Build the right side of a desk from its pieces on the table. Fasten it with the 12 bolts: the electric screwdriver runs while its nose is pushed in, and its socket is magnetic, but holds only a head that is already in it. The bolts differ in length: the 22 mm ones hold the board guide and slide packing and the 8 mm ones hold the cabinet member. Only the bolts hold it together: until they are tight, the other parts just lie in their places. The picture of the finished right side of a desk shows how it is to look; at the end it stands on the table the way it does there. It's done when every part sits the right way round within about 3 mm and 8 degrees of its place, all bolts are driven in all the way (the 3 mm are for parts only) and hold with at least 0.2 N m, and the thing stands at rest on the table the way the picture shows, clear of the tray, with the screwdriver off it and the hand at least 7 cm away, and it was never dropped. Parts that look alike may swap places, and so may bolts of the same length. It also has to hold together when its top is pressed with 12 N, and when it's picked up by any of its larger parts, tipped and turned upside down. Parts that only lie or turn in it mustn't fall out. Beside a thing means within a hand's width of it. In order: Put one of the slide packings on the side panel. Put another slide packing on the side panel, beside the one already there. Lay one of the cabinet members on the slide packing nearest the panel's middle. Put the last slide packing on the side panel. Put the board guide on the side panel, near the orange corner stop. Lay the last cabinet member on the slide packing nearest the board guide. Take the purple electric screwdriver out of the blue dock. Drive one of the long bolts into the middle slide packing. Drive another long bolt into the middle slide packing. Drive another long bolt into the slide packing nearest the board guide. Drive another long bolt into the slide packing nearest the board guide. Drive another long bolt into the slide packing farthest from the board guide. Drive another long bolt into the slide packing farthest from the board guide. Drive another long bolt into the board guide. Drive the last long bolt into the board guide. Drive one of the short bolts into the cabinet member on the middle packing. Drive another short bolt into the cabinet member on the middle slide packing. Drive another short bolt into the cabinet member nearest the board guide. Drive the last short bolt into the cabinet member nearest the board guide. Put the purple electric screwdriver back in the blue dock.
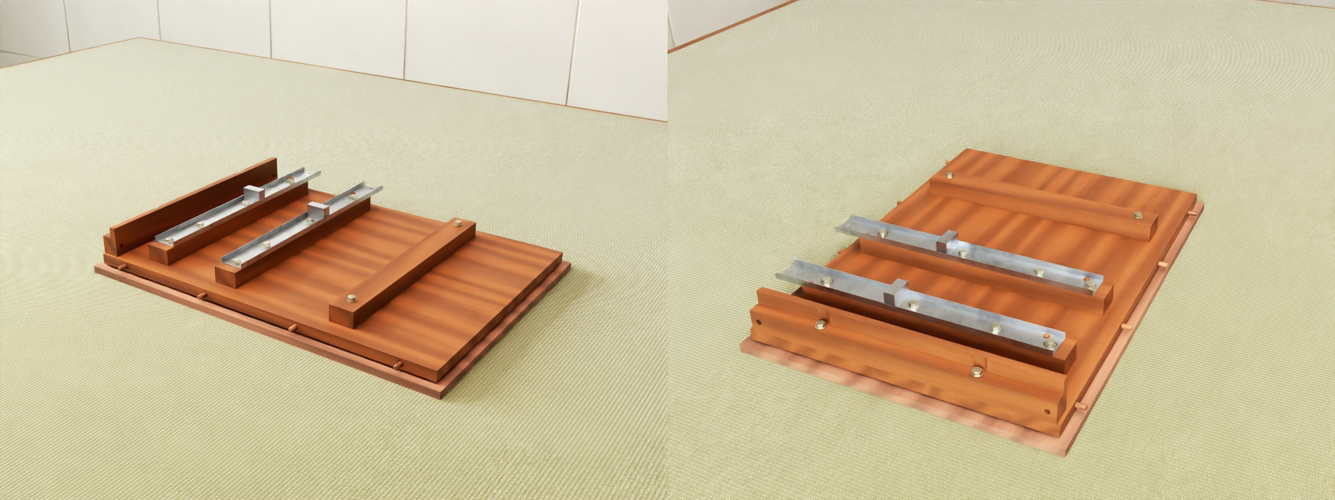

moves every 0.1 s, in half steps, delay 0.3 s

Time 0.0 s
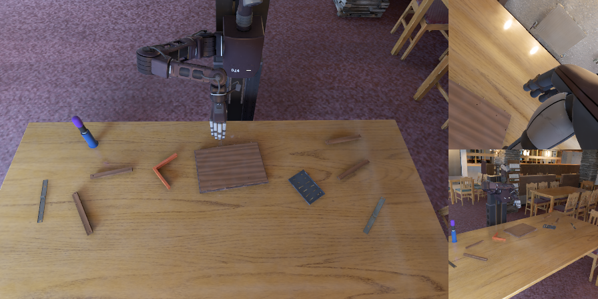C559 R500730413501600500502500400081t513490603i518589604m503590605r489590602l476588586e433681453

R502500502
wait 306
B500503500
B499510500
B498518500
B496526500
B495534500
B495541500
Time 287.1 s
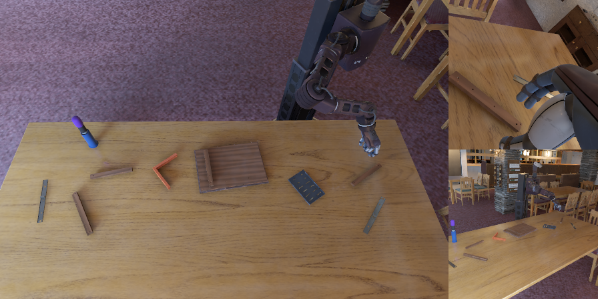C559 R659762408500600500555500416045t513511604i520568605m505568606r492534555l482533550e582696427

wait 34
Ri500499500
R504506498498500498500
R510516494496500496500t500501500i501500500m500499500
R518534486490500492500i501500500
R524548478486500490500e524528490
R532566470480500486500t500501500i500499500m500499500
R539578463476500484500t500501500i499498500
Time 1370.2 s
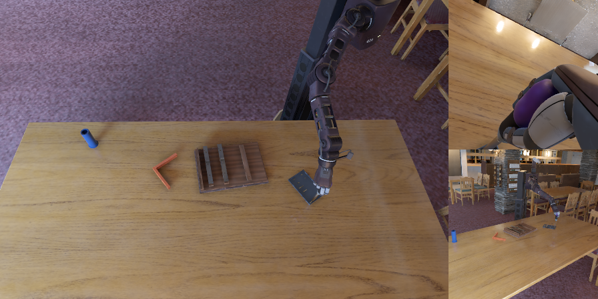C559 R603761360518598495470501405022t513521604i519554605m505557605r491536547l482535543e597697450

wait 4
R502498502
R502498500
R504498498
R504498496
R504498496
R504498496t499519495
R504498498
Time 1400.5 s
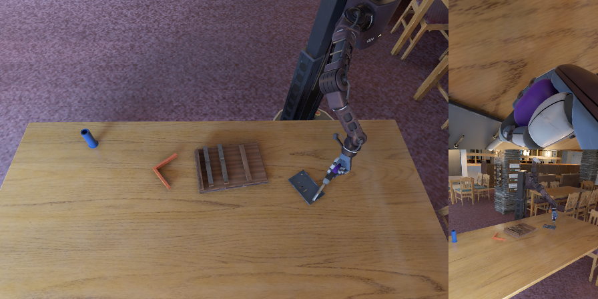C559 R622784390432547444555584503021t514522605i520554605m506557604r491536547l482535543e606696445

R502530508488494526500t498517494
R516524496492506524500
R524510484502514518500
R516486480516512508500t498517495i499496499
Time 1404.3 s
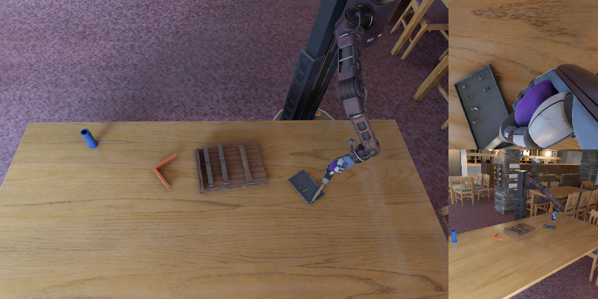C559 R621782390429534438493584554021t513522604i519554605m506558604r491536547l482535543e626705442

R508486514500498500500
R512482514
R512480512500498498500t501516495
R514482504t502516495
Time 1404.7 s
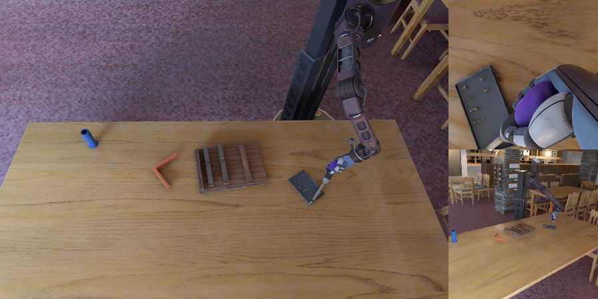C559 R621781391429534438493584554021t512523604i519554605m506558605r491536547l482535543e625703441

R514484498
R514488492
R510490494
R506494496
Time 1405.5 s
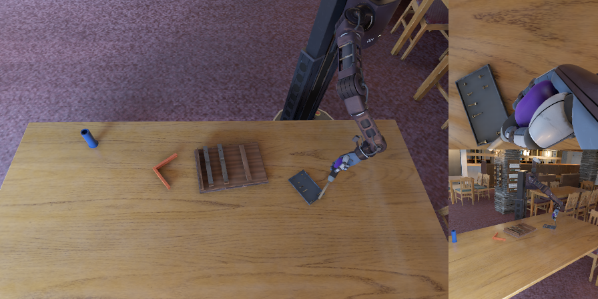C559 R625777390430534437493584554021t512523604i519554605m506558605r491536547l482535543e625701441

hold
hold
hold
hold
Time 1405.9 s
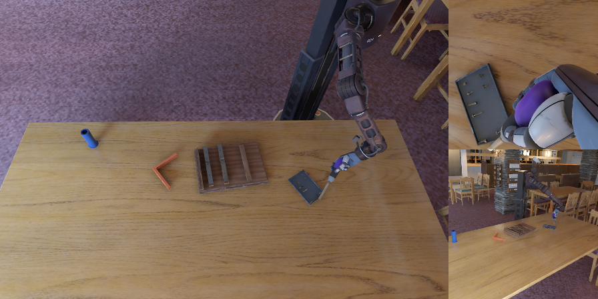C559 R625777390430534437493584554021t513523604i519554605m505558604r491536547l482535543e625701441

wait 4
Rt502516495
hold
hold
Rt501516495
hold
hold
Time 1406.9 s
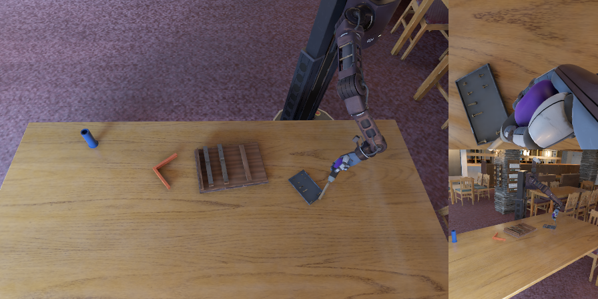C559 R625777390430534437493584554020t514523604i519554605m505558604r491536547l482535543e625701441

hold
hold
Rt500516495
hold
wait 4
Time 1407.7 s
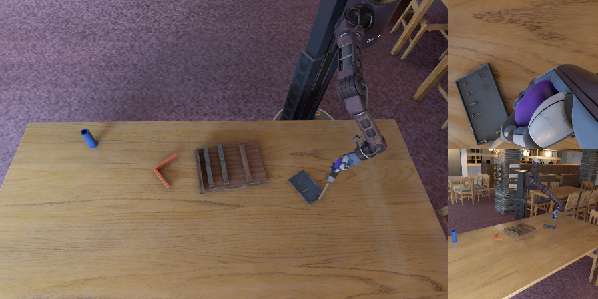C559 R625777390430534437493584554021t513523604i519554605m505558604r491536547l482535543e625701441

hold
hold
hold
Ri499496499
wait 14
Rt500516495
hold
hold
hold
hold
hold
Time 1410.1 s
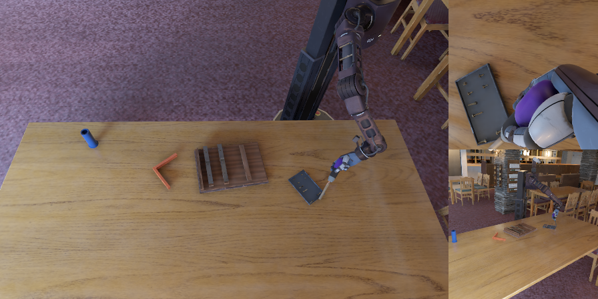C559 R625777390430534437493584554021t513523604i519554605m505558604r491536547l482535543e625701441

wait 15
Rt501516495
hold
hold
hold
hold
R500498504
R498498506
R498500506500502502500
R496502506
R498506508498502502500
R496506508498502502500
R496506510i500495499
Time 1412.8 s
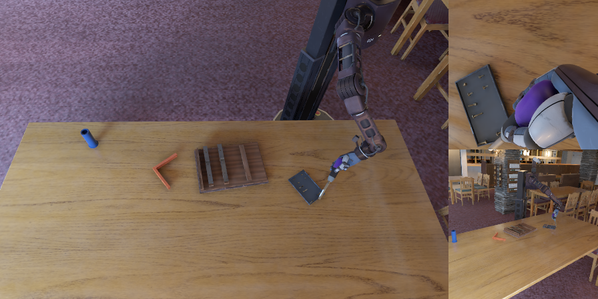C559 R625778390430534438493584554021t513523604i519554605m505558604r491536547l482535543e626701441

R494506508500502502500
R494506508
R496506508498502500500
R498506504498502500500
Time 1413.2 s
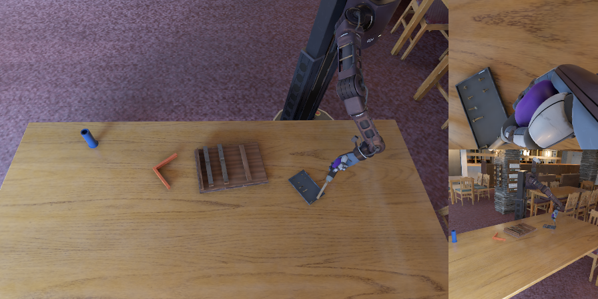C559 R624779392429533438492584554020t513523604i519554605m505558604r491536547l482535543e626703441

R498506500
R498504496
R498502496m501488496
R496500496
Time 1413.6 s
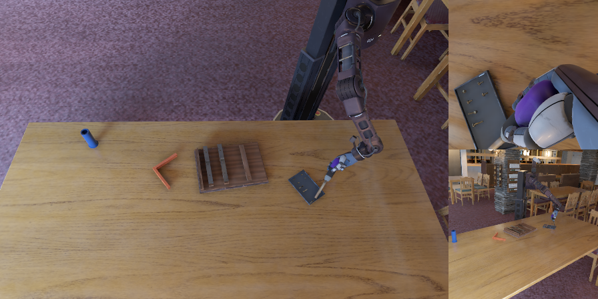C559 R623781392428532439493584553020t513523604i519553605m505558604r491536547l482535543e626704442

R496498498
R496498498t502516495
R496498500
R496498500
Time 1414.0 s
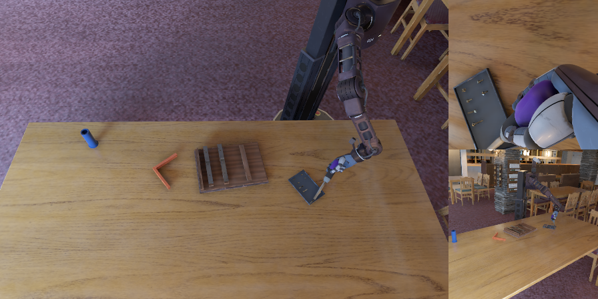C559 R622782391428532439492584553020t513523604i519553605m506558605r491536547l482535543e627705442

R496496500
R496496498
R496496500
R494498500
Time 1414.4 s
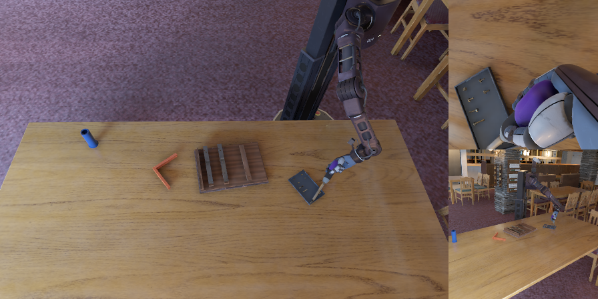C559 R621782390428532439492584553020t513523604i519553605m506558605r491536547l482535543e626705442

R494498500
R502498502
R502498502
Rt502516495
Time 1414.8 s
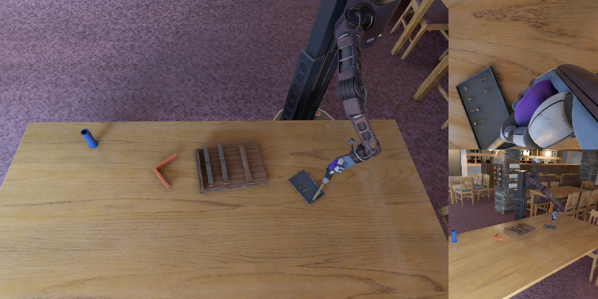C559 R621782390428532439492584553020t513523604i519553605m506558604r491536547l482535543e626705442

hold
hold
hold
hold
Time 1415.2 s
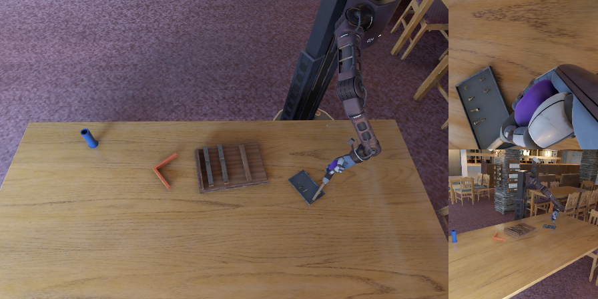C559 R621782390428532439492584553020t513523604i519553605m506558605r491536547l482535543e626705442

R498498502
hold
R498498500
R498498498
R496500500498500500500
R490510508490494500500
R488522516480492500500
R496532514472498502500
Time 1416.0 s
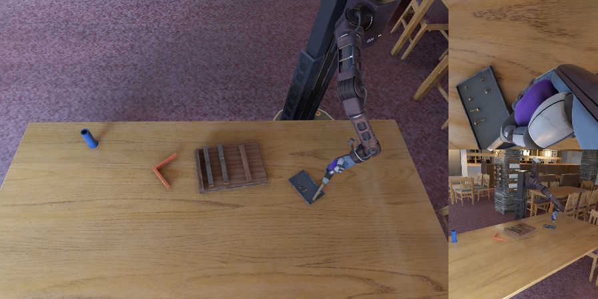C559 R621782390428532439493584553020t514523604i519553605m506558604r491536547l482535543e626705442

R510530506472510500500
R520520494478520496500
R522502484488524490500
R512484482500520482500
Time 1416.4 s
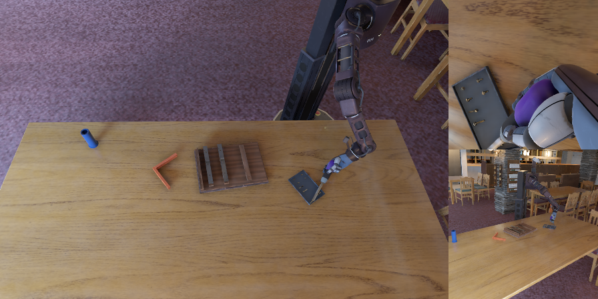C559 R621787392428522434491591540020t514523604i519553605m506558604r491536547l482535543e626708443

R500468484508514474500
R484466494508502472500
R476478504504492478500m498489496
R474498514492486486500
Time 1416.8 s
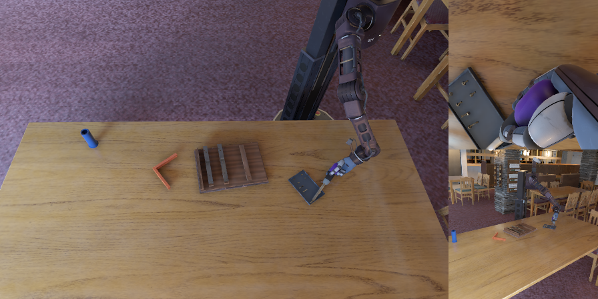C559 R624786389422528444506592538020t514523604i519553605m507557604r491536547l482535543e627708443

R484516516482490494500
R496530514474498500500
R508530504474508500500
R518520494480518496500
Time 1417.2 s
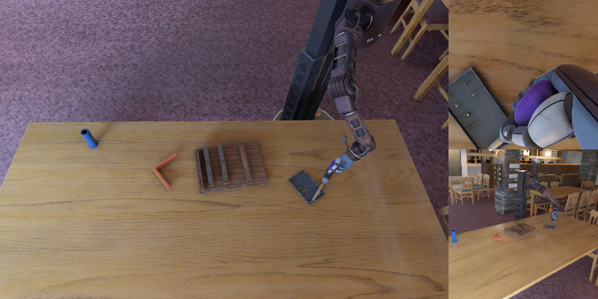C559 R620784391429534438514593535020t515523604i519553605m505557604r491536547l482535543e616703443

R522502484488524490500t500516495
R512484482500522482500
R500470484506514474500t499516495
R484466492508502472500
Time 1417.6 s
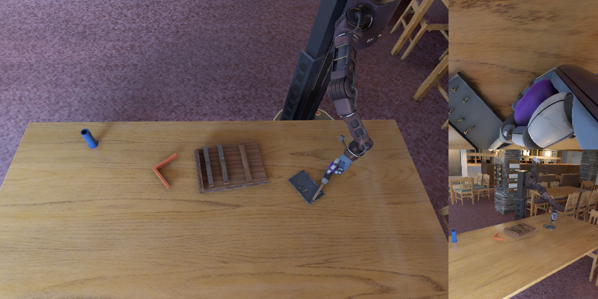C559 R623788391423528443520596520020t515523604i519553605m505557604r491536547l482535543e620707444

R476476504504492478500
R474496512494486486500e446478511
R482516516482488494500
R496530514474498500500
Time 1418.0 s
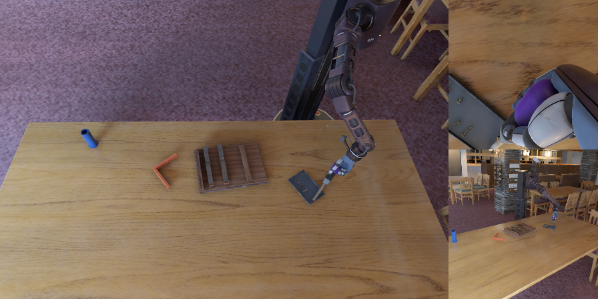C559 R622784390427541445534591523020t515523604i519553605m505557604r491536547l482535543e612702444

R510532506472508500500
R520520494480518496500t499516496
R520504484488524488500
R514482480500522480500
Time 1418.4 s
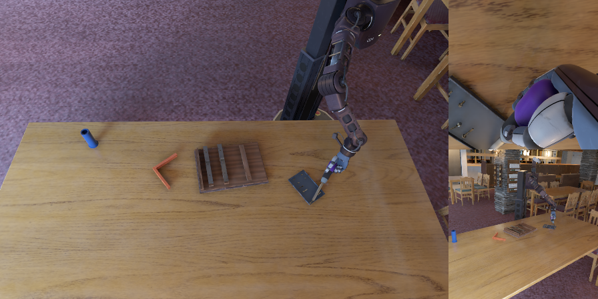C559 R621788392429534438535593510020t514523604i519553605m505557604r491536547l482535543e609703445

R500470484508514474500t499516495
R486466492510502474500
R476478504504492478500t498516495
R474498512492486486500
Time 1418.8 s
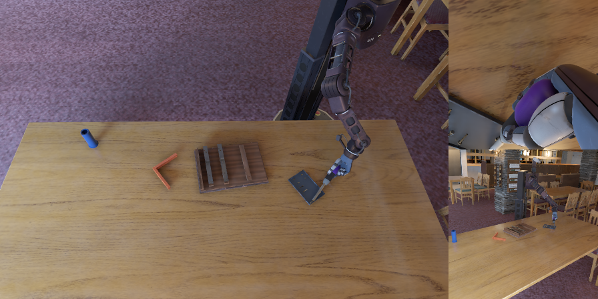C559 R624786389426540447546589503020t514523605i519553605m505557604r491536547l482535543e611703445

R482516516482488494500
R496528512476498500500
R508530504474508500500
R518522494478518496500
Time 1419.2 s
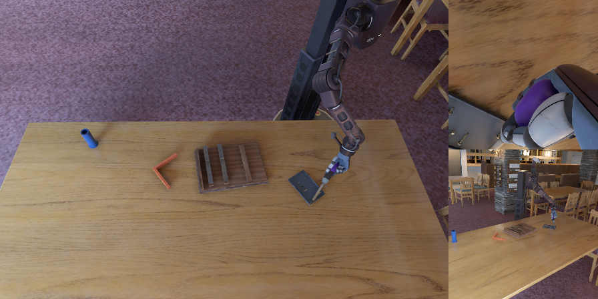C559 R620785391434545441554584503020t513523604i519553605m505557604r491536547l482535543e601700448

R522506484488524490500
R514484480500522480500
R502472484506514474500
R486468492508502474500
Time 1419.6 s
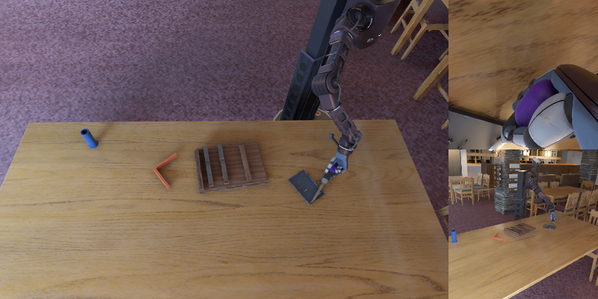C559 R623789391429539442556582486020t513523604i519553605m505557604r491536547l482535543e605705448

R476476502504492478500
R474494512494486486500
R480516516482488494500
R494530514474498500500
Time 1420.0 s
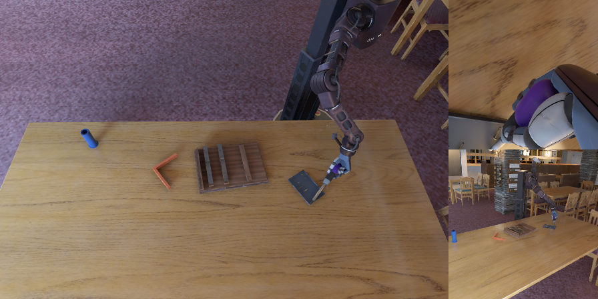C559 R622784390434552446567573487020t513523604i519553605m505557604r491536547l482535543e599701450

R506532506472508500500
R518522494478518496500
R522504484488524490500
R514482480500522480500
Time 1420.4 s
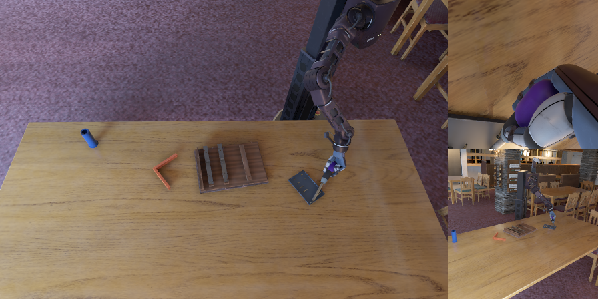C559 R621788392436545437569569479020t513523604i519553605m505557604r491536547l482535543e596704452

R502470484508514474500m501489496
R486468494508502474500
R480474500506494478500m500489496
Rt500516495
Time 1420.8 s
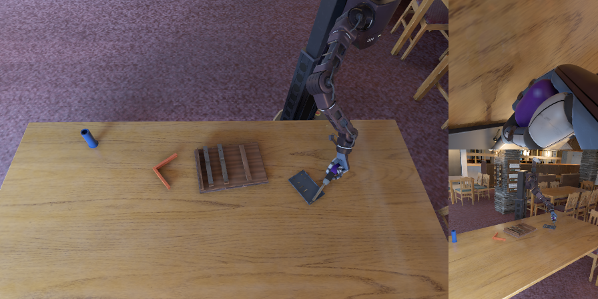C559 R624787389433550445572561468020t513523604i519552605m505557604r491536547l482535543e598705452

R492494498502498494500
hold
hold
hold
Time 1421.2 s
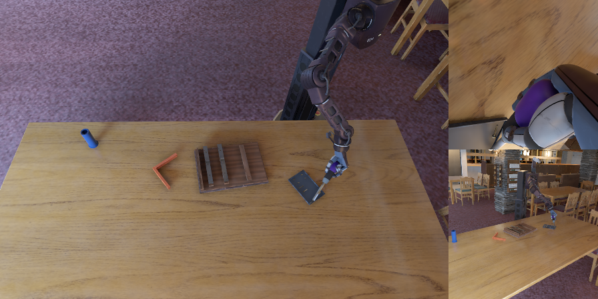C559 R622784390440558445579554471020t513523604i519552605m506557604r491536547l482535543e592701454

Ri499496498
R498500500
R498498502t501516495
R500496506
R504492510
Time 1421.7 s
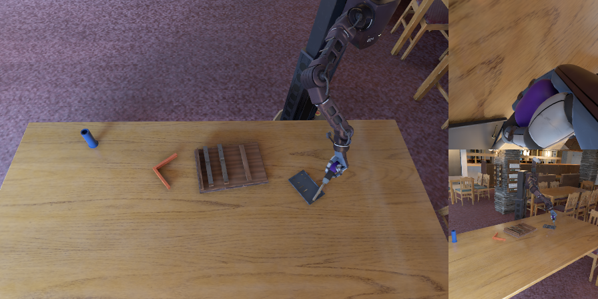C559 R622784390440558445579554471020t513523604i519552604m506557604r491536547l482535543e592701454

R508488512
R512482514
R512480512
R512480508
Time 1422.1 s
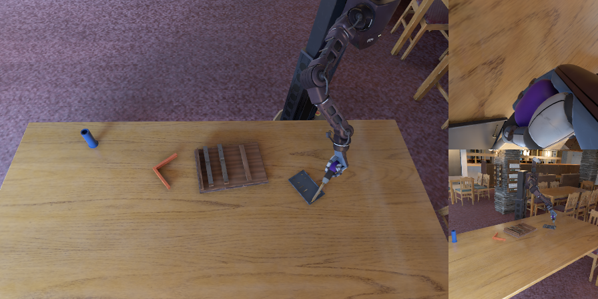C559 R622783391440558445579554471020t514523604i519553604m506557604r491536547l482535543e591701454

R510484502
R508490500t499515495
R504494500
R500498504498498500500
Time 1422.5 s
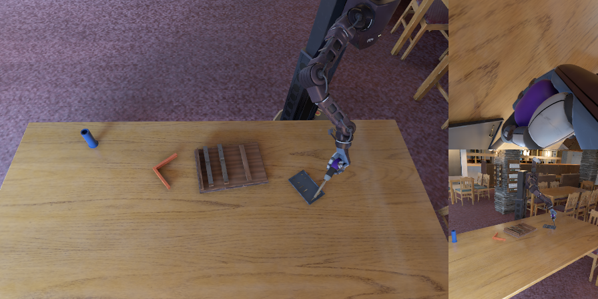C559 R624780392440558445579554471020t514523604i519553604m506557604r491536547l482535543e590699454

R500498504
hold
hold
hold
